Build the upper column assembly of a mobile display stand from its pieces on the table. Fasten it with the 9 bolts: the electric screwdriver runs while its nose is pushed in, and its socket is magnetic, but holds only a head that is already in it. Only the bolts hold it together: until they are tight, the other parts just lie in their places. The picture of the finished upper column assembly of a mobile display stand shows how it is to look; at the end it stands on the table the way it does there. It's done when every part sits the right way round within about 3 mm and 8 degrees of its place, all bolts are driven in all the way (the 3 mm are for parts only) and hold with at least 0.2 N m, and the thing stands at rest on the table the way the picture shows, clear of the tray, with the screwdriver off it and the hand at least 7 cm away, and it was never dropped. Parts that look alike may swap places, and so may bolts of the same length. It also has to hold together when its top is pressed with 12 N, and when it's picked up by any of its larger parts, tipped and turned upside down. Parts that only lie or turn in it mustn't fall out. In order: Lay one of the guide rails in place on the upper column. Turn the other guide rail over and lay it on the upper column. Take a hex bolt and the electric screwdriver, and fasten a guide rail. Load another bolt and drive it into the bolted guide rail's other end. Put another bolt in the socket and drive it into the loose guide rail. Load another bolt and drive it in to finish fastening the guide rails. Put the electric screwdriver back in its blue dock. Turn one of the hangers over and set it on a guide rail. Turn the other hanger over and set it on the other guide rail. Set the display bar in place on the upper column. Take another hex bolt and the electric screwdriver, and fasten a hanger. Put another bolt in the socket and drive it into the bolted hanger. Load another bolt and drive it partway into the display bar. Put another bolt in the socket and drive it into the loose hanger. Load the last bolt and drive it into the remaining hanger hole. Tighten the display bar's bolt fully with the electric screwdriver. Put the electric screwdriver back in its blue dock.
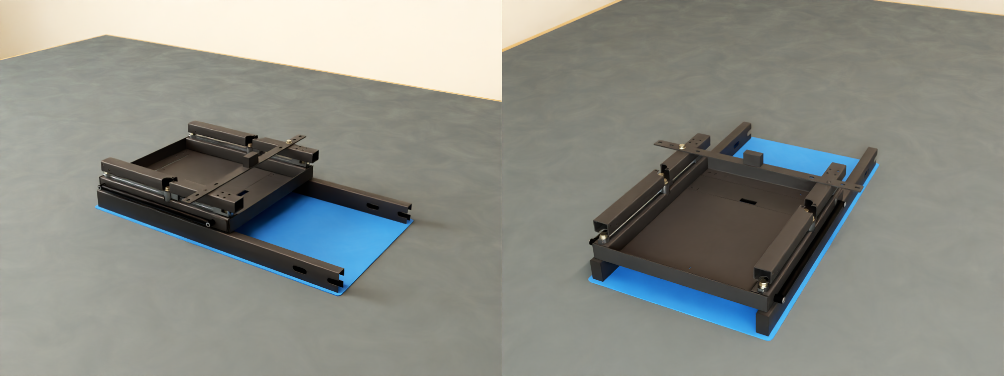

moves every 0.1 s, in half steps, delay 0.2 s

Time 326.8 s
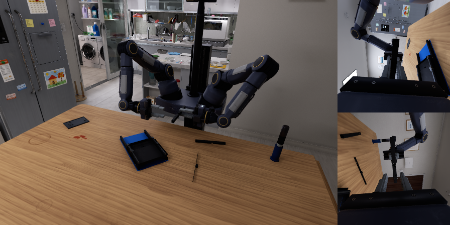C528 R499620481593500463500400501034e446548533 L516619486408500539500600500015e613555474

L479500512
R501498502
L499498502
hold
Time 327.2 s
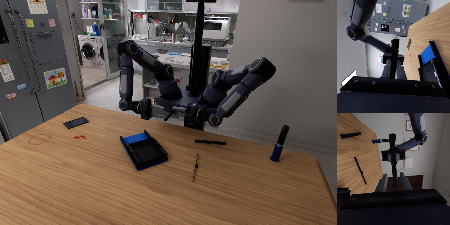C528 R499620481593500463500400501034e446548533 L510619488408500539501600500015e611557473

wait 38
R505498496
R509498489e511502488
R517498481501502498500
R524498476
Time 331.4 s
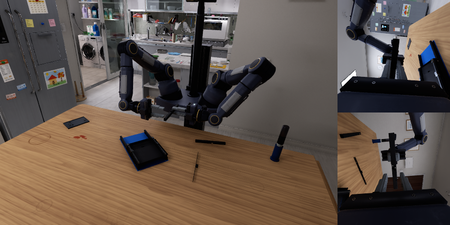C528 R499620480593500463500400501034e446548532 L510619488408501538501600500015e611557473

R529496477
R528496482
R520496488
R513498494
